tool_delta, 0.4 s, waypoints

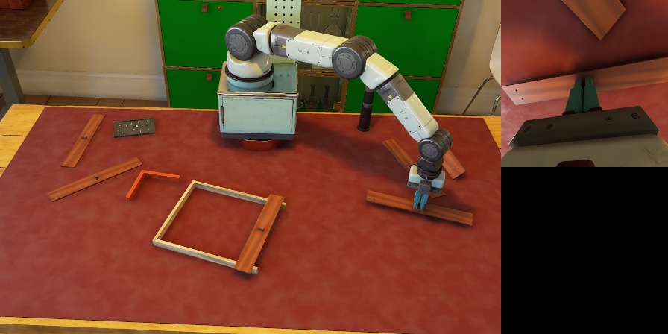R 502 1100 1139, 0 100 0, 94 0 -34, 7. Camera 1129, 0 64 77, 100 1 0

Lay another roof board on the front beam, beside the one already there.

R453419466500499524493
